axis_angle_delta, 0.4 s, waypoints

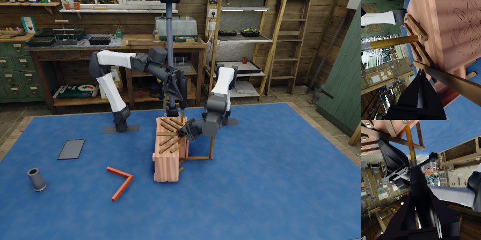R 280 13 304, 63 71 -31, -75 66 0, 35. L 348 -13 173, -27 -84 -46, 45 31 -84, 3. Camera 1113 -134 744, -82 14 -55, 15 99 2

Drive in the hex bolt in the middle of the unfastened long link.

right position: 0.1 0.1 1.4; rotation: 0.84 -0.54 0.01 1.4; gripper: 2.5
left position: 0.0 0.0 0.0; rotation: 0.54 -0.48 -0.69 0.1; gripper: 0.4
